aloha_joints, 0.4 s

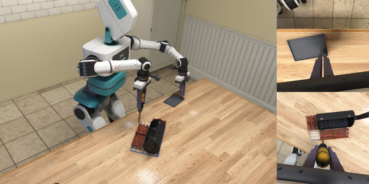R joints 131 45 -118 109 -62 84 56, 414 -209 210, 0 0 -100, 0 -100 0, 36. L joints 73 50 -75 96 -105 85 -148, 525 263 42, 15 -3 -99, 21 98 0, 6. Torso joints 279. Base. Camera 935 -1310 1094, -37 75 -55, 88 48 6
[1.277, 0.873, -1.312, 1.673, -1.838, 1.488, -2.584, 0.04, 2.287, 0.780, -2.056, 1.902, -1.087, 1.471, 0.972, 0.28, 0.279, 0.000, 0.000, 0.000]

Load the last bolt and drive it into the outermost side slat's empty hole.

[1.258, 0.891, -1.315, 1.681, -1.848, 1.453, -2.619, 0.06, 2.290, 0.780, -2.055, 1.903, -1.087, 1.472, 0.975, 0.20, 0.279, 0.000, 0.000, 0.000]
